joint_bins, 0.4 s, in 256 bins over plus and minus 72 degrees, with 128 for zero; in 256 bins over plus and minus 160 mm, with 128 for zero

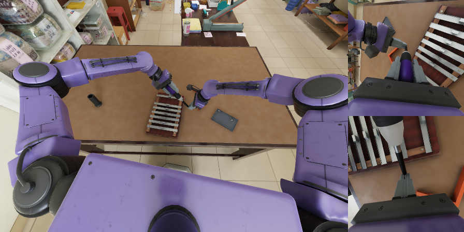R joints 105 15 45 85 -37 -40 144, 529 -17 59, 2 37 -93, 100 -5 0, 2. L joints 100 46 67 93 -31 -59 56, 535 94 171, -2 -63 -78, -23 76 -61, 31. Torso joints 743. Base. Camera 115 12 680, 47 9 -88, 19 -98 0

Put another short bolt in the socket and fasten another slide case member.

130 129 128 129 129 126 129 1 121 130 140 128 123 122 73 57 120 128 128 128
